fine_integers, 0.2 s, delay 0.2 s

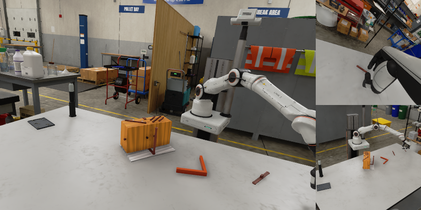R 522 684 39, -1 -2 -100, 19 98 -2, 4, tips 24 48 154, 25 86 157, 9 62 105, -14 57 94, -30 55 84. Base. Camera 1347 418 503, -81 -51 -30, -56 82 10
52243,68431,3923,-2922,-31153,308,430,2429,4814,15427,2506,8582,15683,897,6167,10544,-1450,5695,9411,-3026,5530,8443,0,0,0

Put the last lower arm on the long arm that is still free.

52243,69275,2922,-3072,-31286,-3,440,2435,4803,15424,2469,8579,15672,891,6169,10482,-1455,5695,9426,-2962,5538,8386,-2,21,1
